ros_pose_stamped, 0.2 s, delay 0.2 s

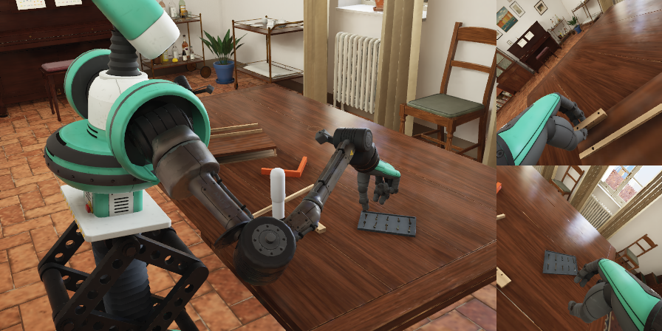R 513 -312 138, 1 0 -100, 98 17 1, 35, tips 15 22 124, 23 71 125, 6 72 125, -10 40 66, -21 39 59. L 452 654 60, 0 1 -100, -29 -96 -1, 5, tips 15 -36 124, 24 -56 125, 6 -55 125, -10 -43 57, -21 -41 52. Base. Camera -231 -1052 706, 44 80 -41, 86 -50 -4
right_pose: {position: {x: 0.5135, y: -0.3120, z: 0.1382}, orientation: {x: 0.643, y: 0.766, z: 0.005, w: 0.004}}
right_gripper: {position: 0.0350}
right_thumb: {thumb_x: 0.0152, thumb_y: 0.0217, thumb_z: 0.1245}
right_index: {index_x: 0.0235, index_y: 0.0714, index_z: 0.1253}
right_middle: {middle_x: 0.0064, middle_y: 0.0720, middle_z: 0.1254}
right_ring: {ring_x: -0.0096, ring_y: 0.0403, ring_z: 0.0658}
right_little: {little_x: -0.0214, little_y: 0.0394, little_z: 0.0591}
left_pose: {position: {x: 0.4518, y: 0.6536, z: 0.0599}, orientation: {x: -0.989, y: 0.145, z: -0.001, w: 0.007}}
left_gripper: {position: 0.0050}
left_thumb: {thumb_x: 0.0151, thumb_y: -0.0358, thumb_z: 0.1239}
left_index: {index_x: 0.0235, index_y: -0.0561, index_z: 0.1245}
left_middle: {middle_x: 0.0061, middle_y: -0.0554, middle_z: 0.1248}
left_ring: {ring_x: -0.0101, ring_y: -0.0428, ring_z: 0.0571}
left_little: {little_x: -0.0212, little_y: -0.0409, little_z: 0.0524}
base: {forward: 0.0000, left: 0.0000, turn_left: 0.000}

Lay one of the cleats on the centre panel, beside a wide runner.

right_pose: {position: {x: 0.5135, y: -0.3119, z: 0.1382}, orientation: {x: 0.643, y: 0.766, z: 0.005, w: 0.004}}
right_gripper: {position: 0.0351}
right_thumb: {thumb_x: 0.0144, thumb_y: 0.0216, thumb_z: 0.1245}
right_index: {index_x: 0.0235, index_y: 0.0715, index_z: 0.1253}
right_middle: {middle_x: 0.0064, middle_y: 0.0724, middle_z: 0.1254}
right_ring: {ring_x: -0.0096, ring_y: 0.0404, ring_z: 0.0659}
right_little: {little_x: -0.0213, little_y: 0.0393, little_z: 0.0588}
left_pose: {position: {x: 0.4519, y: 0.6539, z: 0.0594}, orientation: {x: -0.989, y: 0.145, z: -0.001, w: 0.007}}
left_gripper: {position: 0.0090}
left_thumb: {thumb_x: 0.0151, thumb_y: -0.0334, thumb_z: 0.1242}
left_index: {index_x: 0.0236, index_y: -0.0587, index_z: 0.1247}
left_middle: {middle_x: 0.0062, middle_y: -0.0570, middle_z: 0.1248}
left_ring: {ring_x: -0.0102, ring_y: -0.0429, ring_z: 0.0571}
left_little: {little_x: -0.0211, little_y: -0.0409, little_z: 0.0524}
